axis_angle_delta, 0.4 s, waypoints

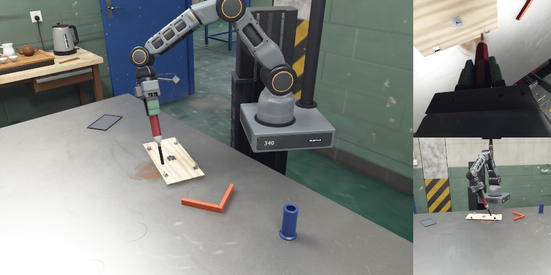R 143 -458 969, 39 13 -91, 87 29 41, 28. Base. Camera 1313 -375 1477, -88 8 -47, 9 100 -2

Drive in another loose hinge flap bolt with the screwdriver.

position: -8.2 -2.7 1.7; rotation: -0.12 0.74 -0.66 23.5; gripper: 0.0
base: 0.0 0.0 0.0
